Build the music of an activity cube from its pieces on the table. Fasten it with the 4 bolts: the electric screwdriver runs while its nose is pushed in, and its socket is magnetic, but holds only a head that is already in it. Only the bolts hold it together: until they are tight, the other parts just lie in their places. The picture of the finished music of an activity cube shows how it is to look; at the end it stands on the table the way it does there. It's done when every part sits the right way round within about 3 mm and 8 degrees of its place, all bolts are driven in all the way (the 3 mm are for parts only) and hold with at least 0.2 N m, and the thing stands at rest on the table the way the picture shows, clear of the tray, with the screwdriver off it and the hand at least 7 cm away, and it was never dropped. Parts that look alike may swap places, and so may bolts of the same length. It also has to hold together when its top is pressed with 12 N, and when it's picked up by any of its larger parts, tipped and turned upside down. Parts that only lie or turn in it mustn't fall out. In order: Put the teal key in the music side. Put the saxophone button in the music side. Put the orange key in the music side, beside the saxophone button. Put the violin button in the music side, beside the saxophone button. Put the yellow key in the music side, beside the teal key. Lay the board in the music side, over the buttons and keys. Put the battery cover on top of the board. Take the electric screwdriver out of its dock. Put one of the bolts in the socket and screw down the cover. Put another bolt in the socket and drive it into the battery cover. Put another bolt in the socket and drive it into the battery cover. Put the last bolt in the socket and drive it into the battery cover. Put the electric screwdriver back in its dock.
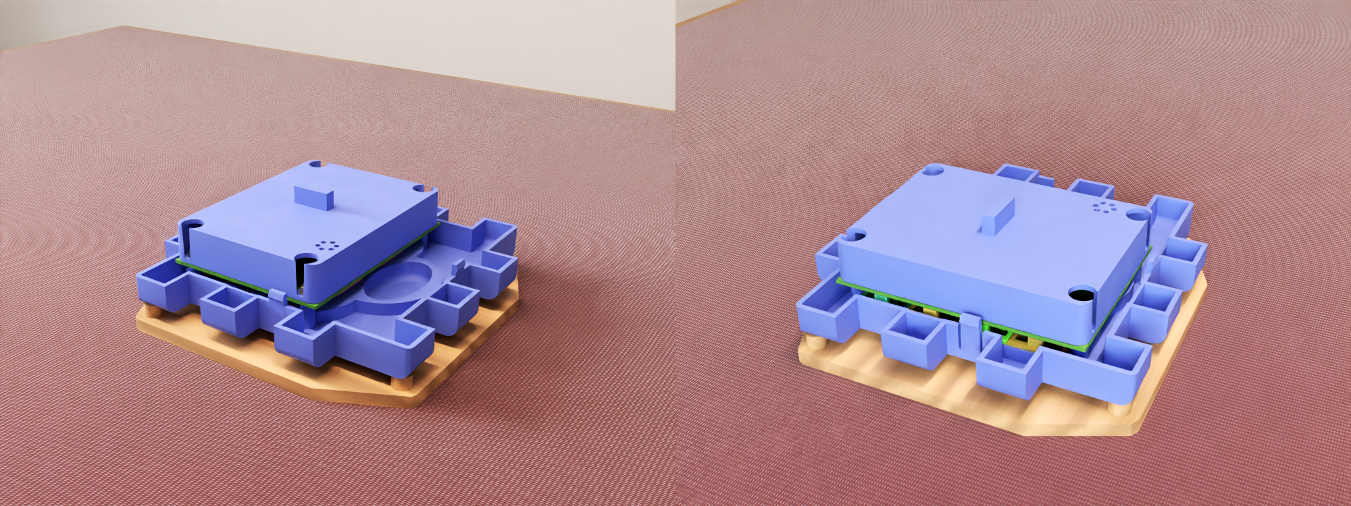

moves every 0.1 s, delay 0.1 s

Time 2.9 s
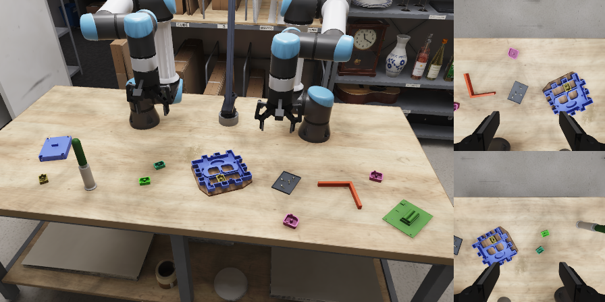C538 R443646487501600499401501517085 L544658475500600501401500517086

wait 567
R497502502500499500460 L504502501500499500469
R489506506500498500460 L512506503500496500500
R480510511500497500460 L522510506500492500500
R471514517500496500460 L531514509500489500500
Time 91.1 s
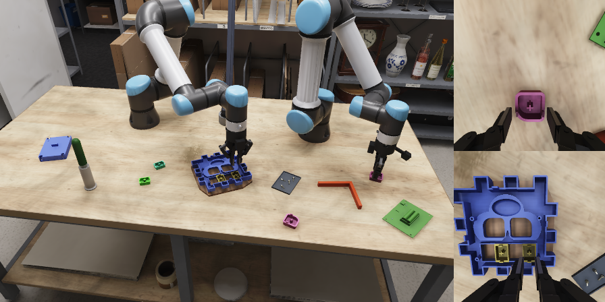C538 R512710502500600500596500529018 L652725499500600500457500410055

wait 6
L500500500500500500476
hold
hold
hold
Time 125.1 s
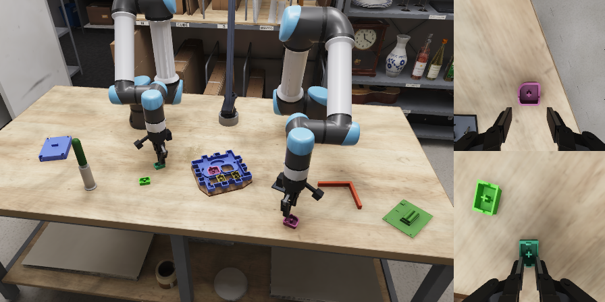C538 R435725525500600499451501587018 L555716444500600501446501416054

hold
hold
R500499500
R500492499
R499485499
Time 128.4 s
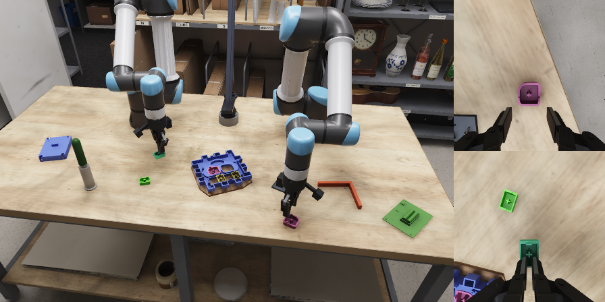C538 R439708523500600499443501582007 L555716444500600501446501416054

R544494478500469500500
R548501477500467499500
R549502476499467499500
R549502476499467499500
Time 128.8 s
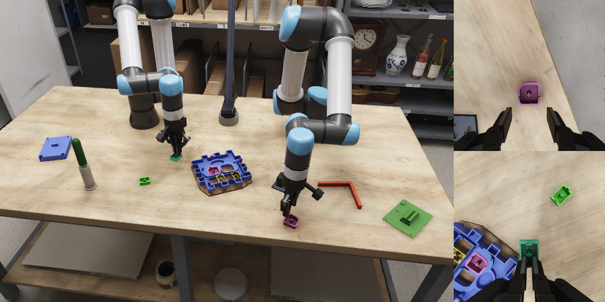C538 R457705513499600500412500548007 L555716444500600501446501416054

R549502477500466499500
R550502477500466499500
R548502476499468499500
R542508478499471499500
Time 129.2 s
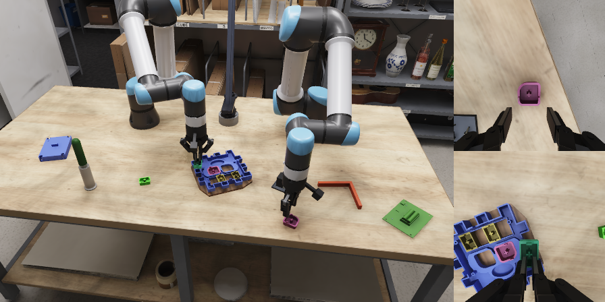C538 R478706502499600499400499500007 L555716444500600501446501416054

R532515483500477499500
R519520490500487499500
R508520495499495499500
R502513498499498499500
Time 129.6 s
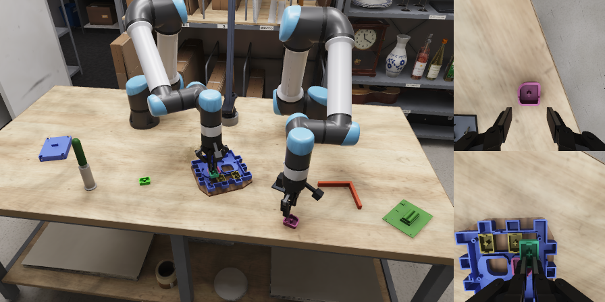C538 R490712496500600499404499472007 L555716444500600501446501416054

hold
hold
hold
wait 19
R499502500
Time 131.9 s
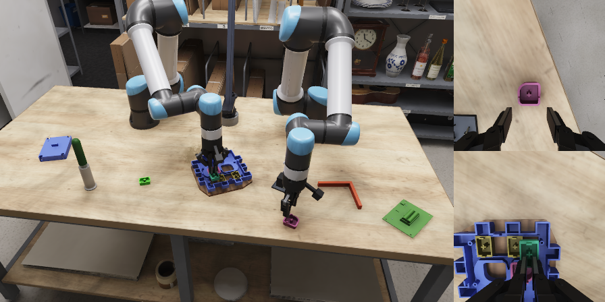C538 R490714495500600499404500471007 L555716444500600501446501416054

R498504500501500500500
R499505500
R500505499501500500500
R500505500
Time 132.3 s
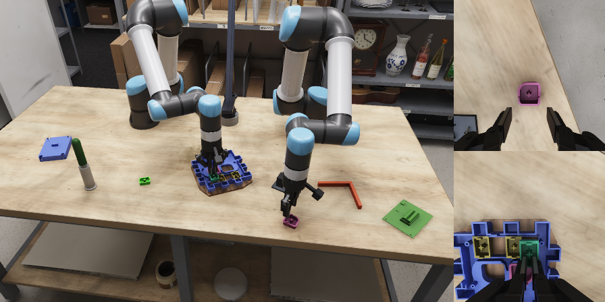C538 R490716495500600500404500471007 L555716444500600501446501416054

R500506500
R500505500
R500505500
R500505500
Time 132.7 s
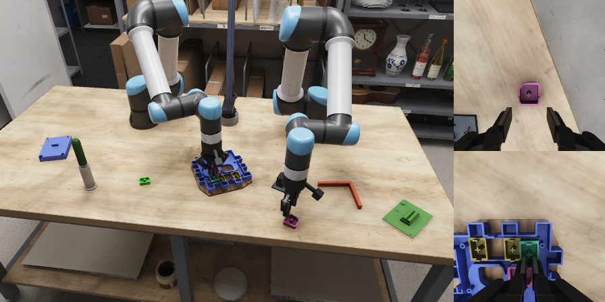C538 R490718495500600500404500471007 L555716444500600501446501416054

R500500500
hold
R501499500
hold
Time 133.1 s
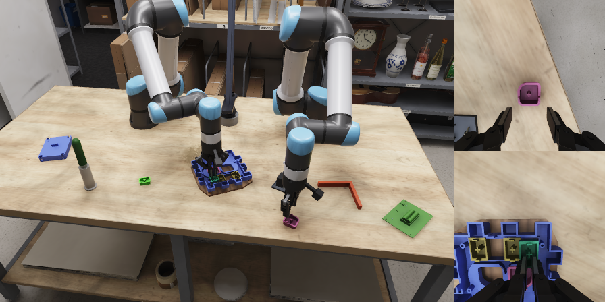C538 R490718495500600500404500471007 L555716444500600501446501416054

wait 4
R500502499
R500504499
R500505500
R501500500
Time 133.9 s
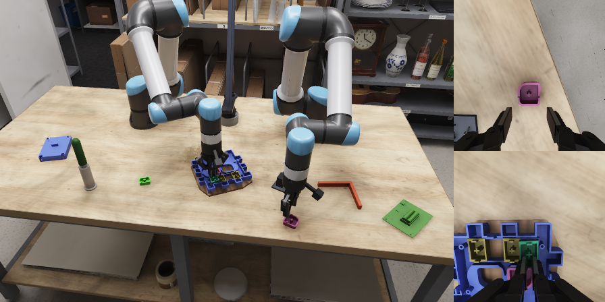C538 R490718495500600500404500471007 L555716444500600501446501416054

hold
hold
hold
hold
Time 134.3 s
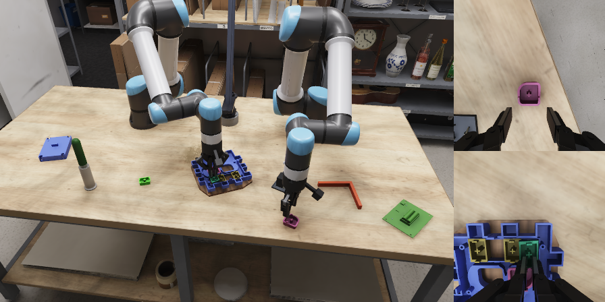C538 R490718495500600500404500471007 L555716444500600501446501416054

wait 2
R500499500
R499496500
R499493500
R499491500
R500491500
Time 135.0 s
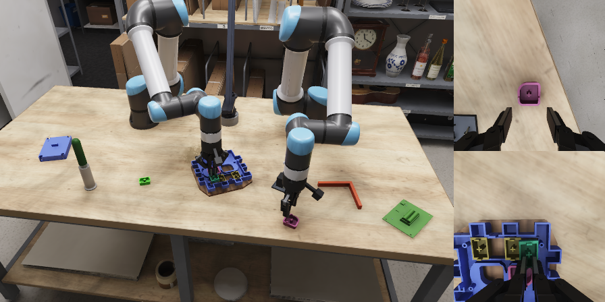C538 R490716495500600500404500471007 L555716444500600501446501416054

R500495500
R500498500
hold
hold
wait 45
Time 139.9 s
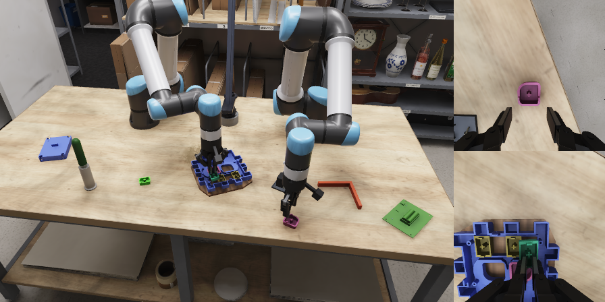C538 R489714495500600500404500471007 L555716444500600501446501416054

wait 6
R500494500
R501486501
R501482501499500504500
R501483500498500509500
R500495500498500510500
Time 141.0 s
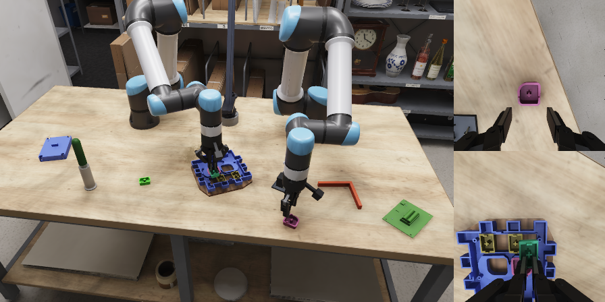C538 R490709495498600499404498471007 L555716444500600501446501416054

R501510500497499509500
R501520500498499506500
R501520499
R500514499
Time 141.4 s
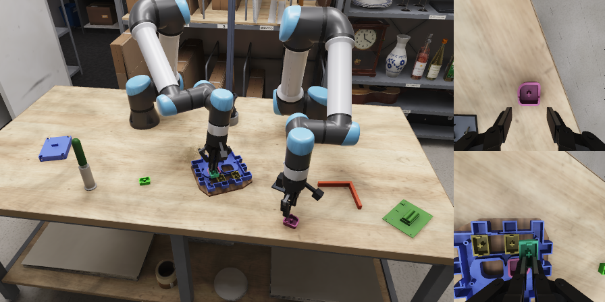C538 R490712495486599496406485471007 L555716444500600501446501416054

hold
hold
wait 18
R500501500
R499502500
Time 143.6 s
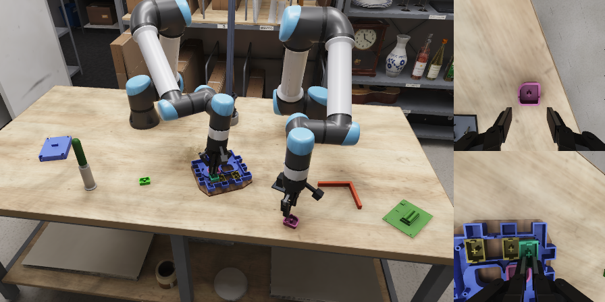C538 R490715495486599496406485471007 L555716444500600501446501416054

R499504500
R499505500
R500505500
R500504500
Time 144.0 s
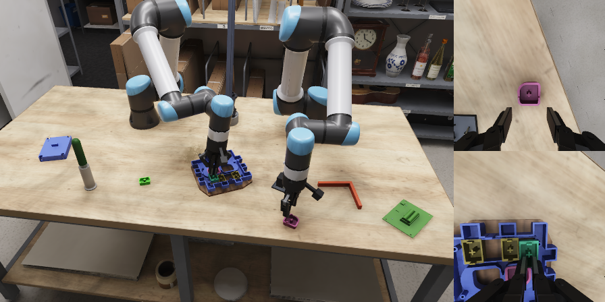C538 R490717495486599496406485471007 L555716444500600501446501416054

R501505501
R501505500
R500505500
R499504499
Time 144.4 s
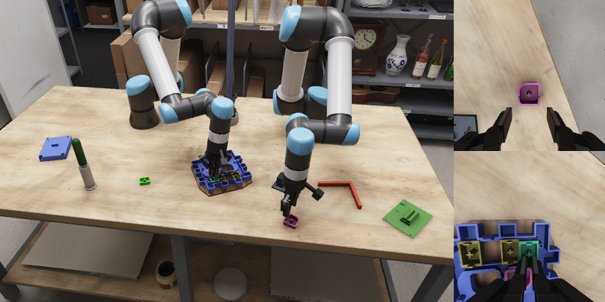C538 R490719495486599496406485471007 L555716444500600501446501416054

R499505499
R500505500
R500506501
R499506501
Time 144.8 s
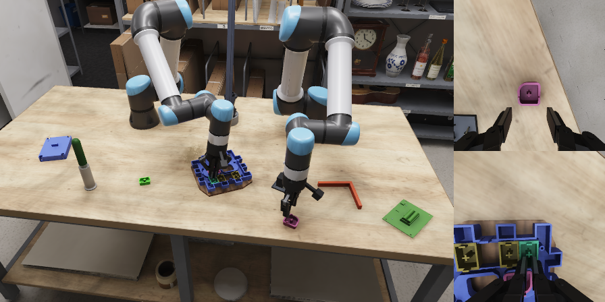C538 R490721495486599496405485471007 L555716444500600501446501416054

R499506501
hold
R500500500
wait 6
R500500500500500500515
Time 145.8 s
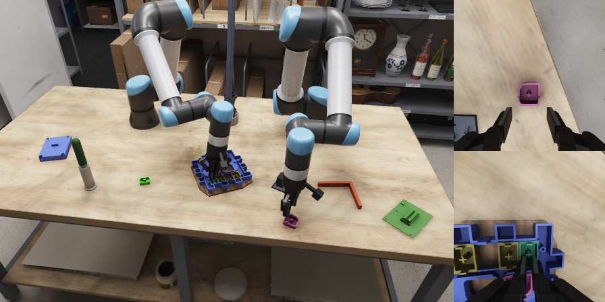C538 R490722495486599496406485471007 L555716444500600501446501416054

R500500500500500500510
hold
hold
R500499500
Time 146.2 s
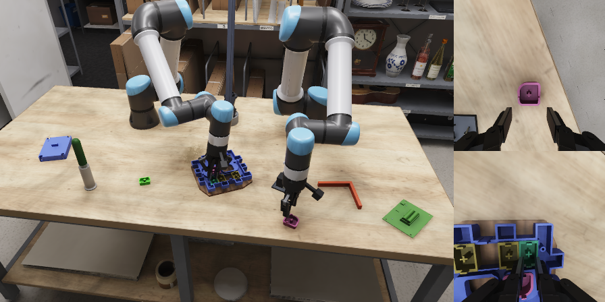C538 R490722495486599496406485471017 L555716444500600501446501416054

R500493500
R500486499
R500479499
R500477500
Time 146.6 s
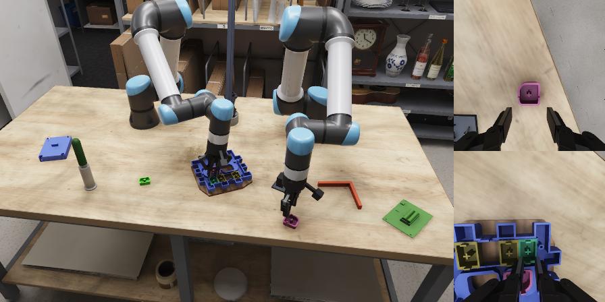C538 R490719495486599496406485471018 L555716444500600501446501416054

R500479500
R500485500
R500492500
hold
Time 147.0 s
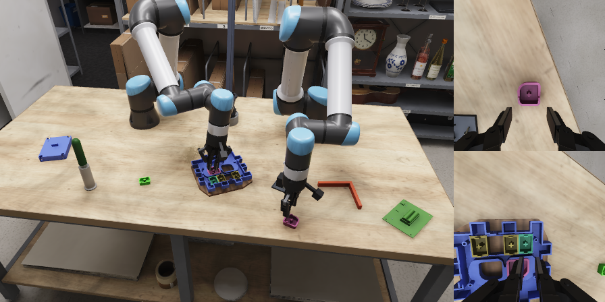C538 R490710495486599496406485471018 L555716444500600501446501416054

hold
hold
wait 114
L501504500
L502509499
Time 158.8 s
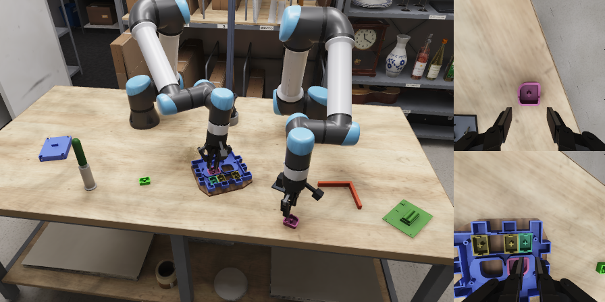C538 R490710495486599496406485471018 L555716444500600501446500416054

L503514499
L503516500
L502516500
L500513500
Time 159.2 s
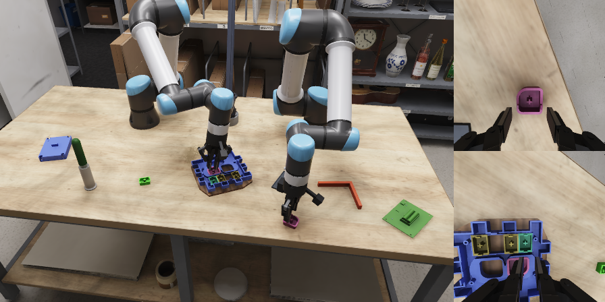C538 R490710495486599496406485471018 L556722443500600501446501416054

L500509499499499500500
L500504500
hold
hold
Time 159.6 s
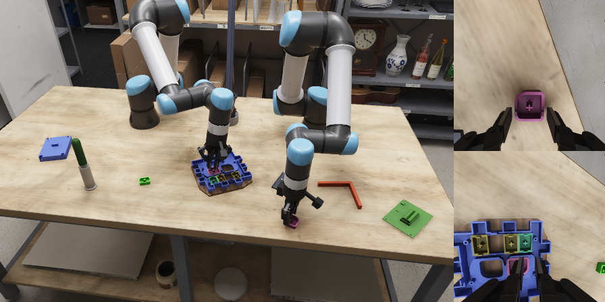C538 R490710495486599496406485471018 L556726443500600500447500415054

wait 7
L500500500500500500476
hold
hold
hold
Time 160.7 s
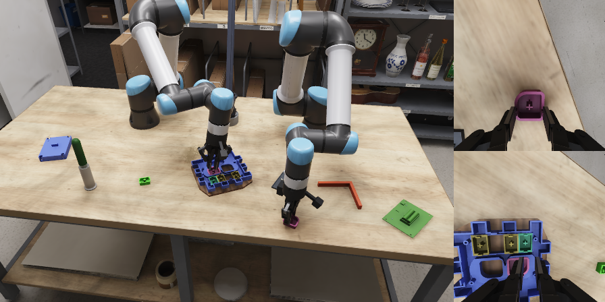C538 R490710495486599496406485471018 L556725443500600500447500415042

L500499500
L501492499
L501485499
L500482500
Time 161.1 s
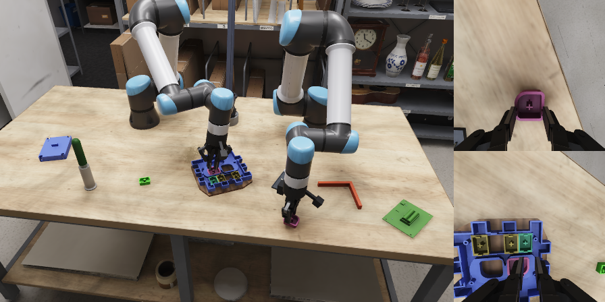C538 R490710495486599496406485471018 L556723443500600500447500415042

L500485500
L500490500
hold
hold
